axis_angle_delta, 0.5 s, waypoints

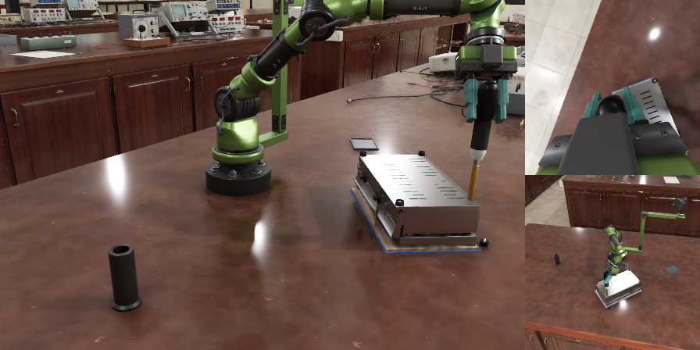R 570 22 268, 26 -44 -86, -87 -50 -1, 39. Camera 789 -906 479, -58 74 -35, 79 62 0

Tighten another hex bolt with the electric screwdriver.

position: -0.2 -2.9 3.0; rotation: 0.00 0.13 -0.99 0.5; gripper: 2.9
